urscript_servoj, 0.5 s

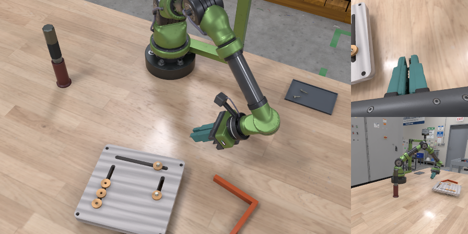R joints -43 49 18 89 -76 114 -55, 285 228 65, 5 -77 -63, -100 -6 0, 8. Camera 917 466 957, -57 -28 -77, -44 90 1
servoj([-0.7483, 0.8505, 0.3118, 1.5462, -1.3263, 1.9942, -0.9631])
rq_move(233)

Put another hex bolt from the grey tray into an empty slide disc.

servoj([-0.3859, 0.6549, 0.4015, 1.6261, -1.0945, 1.6383, -0.9713])
rq_move(255)
